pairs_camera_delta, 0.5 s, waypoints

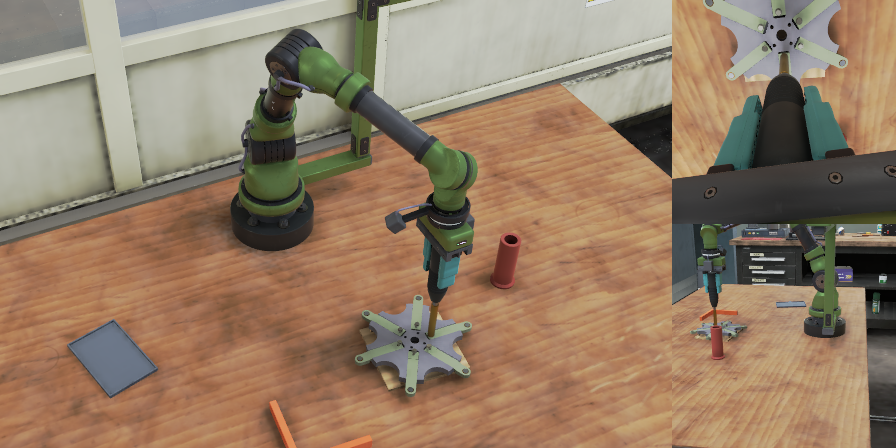R 172 79 1541, -2 74 68, -45 -61 65, 36. Camera 1290, 3 -73 -68

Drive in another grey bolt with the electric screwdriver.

position x=-3 y=-3 z=-27 rotation rx=-0.1 ry=-0.1 rz=+0.1 grip=-11
